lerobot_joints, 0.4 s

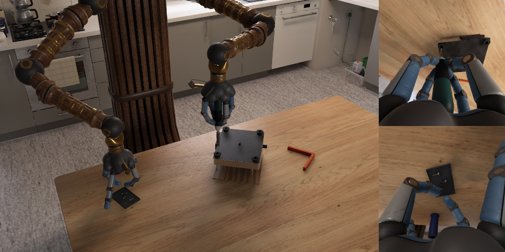R joints 61 68 -114 93 65 -69 172, 624 -356 831, 0 1 -100, -66 -75 -1, 15, tips 0 -17 163, 144 0 159, 0 18 163, -146 0 158. L joints 28 74 -88 92 75 -93 63, 701 53 1064, -1 0 -100, -100 2 1, 25, tips 0 22 178, 23 0 178, 0 -23 178, -22 -1 178. Torso joints 487. Base. Camera 1850 -609 1832, -78 36 -51, 44 90 -4
{"right_j1.pos": 61.4, "right_j2.pos": 67.6, "right_j3.pos": -113.7, "right_j4.pos": 93.0, "right_j5.pos": 65.2, "right_j6.pos": -68.8, "right_j7.pos": 172.4, "right_grip.pos": 8, "right_thumb_x.pos": 0.0, "right_thumb_y.pos": -17.5, "right_thumb_z.pos": 162.7, "right_index_x.pos": 144.4, "right_index_y.pos": -0.3, "right_index_z.pos": 159.1, "right_middle_x.pos": 0.4, "right_middle_y.pos": 17.6, "right_middle_z.pos": 162.5, "right_ring_x.pos": -145.9, "right_ring_y.pos": 0.0, "right_ring_z.pos": 157.6, "left_j1.pos": 28.1, "left_j2.pos": 74.3, "left_j3.pos": -88.3, "left_j4.pos": 92.5, "left_j5.pos": 74.6, "left_j6.pos": -92.6, "left_j7.pos": 62.9, "left_grip.pos": 13, "left_thumb_x.pos": 0.0, "left_thumb_y.pos": 21.9, "left_thumb_z.pos": 177.9, "left_index_x.pos": 22.7, "left_index_y.pos": -0.4, "left_index_z.pos": 177.8, "left_middle_x.pos": -0.3, "left_middle_y.pos": -22.9, "left_middle_z.pos": 178.3, "left_ring_x.pos": -22.3, "left_ring_y.pos": -0.5, "left_ring_z.pos": 178.1, "t1.pos": 487.1, "forward.pos": 0.0, "left.pos": 0.0, "turn_left.pos": 0.0}

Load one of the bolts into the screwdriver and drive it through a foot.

{"right_j1.pos": 62.3, "right_j2.pos": 63.6, "right_j3.pos": -111.4, "right_j4.pos": 91.8, "right_j5.pos": 61.6, "right_j6.pos": -71.6, "right_j7.pos": 170.9, "right_grip.pos": 8, "right_thumb_x.pos": 0.0, "right_thumb_y.pos": -17.7, "right_thumb_z.pos": 162.2, "right_index_x.pos": 145.5, "right_index_y.pos": -0.3, "right_index_z.pos": 158.2, "right_middle_x.pos": 0.4, "right_middle_y.pos": 17.7, "right_middle_z.pos": 162.5, "right_ring_x.pos": -145.9, "right_ring_y.pos": 0.0, "right_ring_z.pos": 157.7, "left_j1.pos": 28.1, "left_j2.pos": 74.4, "left_j3.pos": -88.2, "left_j4.pos": 92.5, "left_j5.pos": 74.7, "left_j6.pos": -92.7, "left_j7.pos": 62.9, "left_grip.pos": 5, "left_thumb_x.pos": 1.0, "left_thumb_y.pos": 0.8, "left_thumb_z.pos": 165.0, "left_index_x.pos": -11.3, "left_index_y.pos": -2.6, "left_index_z.pos": 154.8, "left_middle_x.pos": -1.2, "left_middle_y.pos": 13.2, "left_middle_z.pos": 153.3, "left_ring_x.pos": 12.6, "left_ring_y.pos": -0.5, "left_ring_z.pos": 154.1, "t1.pos": 486.5, "forward.pos": 0.0, "left.pos": -0.1, "turn_left.pos": 0.0}
